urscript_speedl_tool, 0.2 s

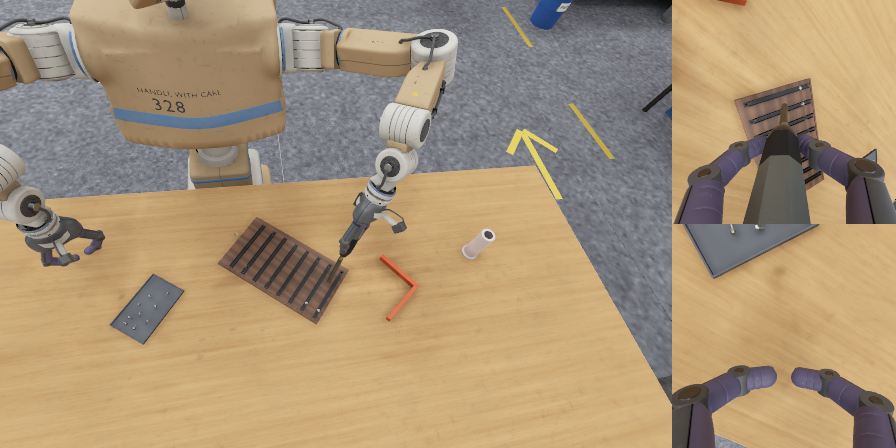R -495 788 322, 0 100 1, -79 1 -61, 11, tips 0 -14 130, 0 14 131. L 115 703 345, -27 90 -33, -58 -43 -69, 23, tips 0 19 145, 0 -21 146. Base. Camera 1637, 11 86 49, 99 -12 0

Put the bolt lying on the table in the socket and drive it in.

speedl(in_tool([0.003, -0.011, -0.005, -0.01, 0.00, 0.00]), a=5) # right
rq_move(231) # right
set_thumb([0.000, 0.000, 0.000]) # right
set_index([0.000, 0.000, 0.000]) # right
speedl(in_tool([0.005, -0.011, -0.002, -0.01, -0.01, 0.00]), a=5) # left
rq_move(239) # left
set_thumb([0.000, 0.000, 0.000]) # left
set_index([0.000, 0.000, 0.000]) # left
set_base([0.004, -0.013, 0.03])
